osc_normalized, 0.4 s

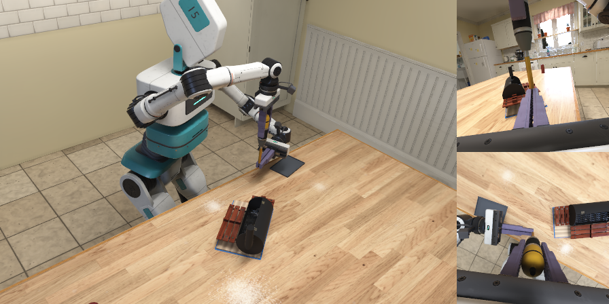R 432 0 273, 1 -1 -100, 0 -100 1, 36. L 431 9 114, 1 -100 -3, -100 -1 0, 3. Base. Camera 935 -1310 1094, -37 75 -55, 88 48 6

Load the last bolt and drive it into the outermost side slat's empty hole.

[0.000, 0.002, -0.005, 0.000, 0.000, 0.000, 0.59, -0.002, -0.003, 0.003, -0.030, 0.002, 0.002, 0.92, 0.000, 0.000, 0.000]
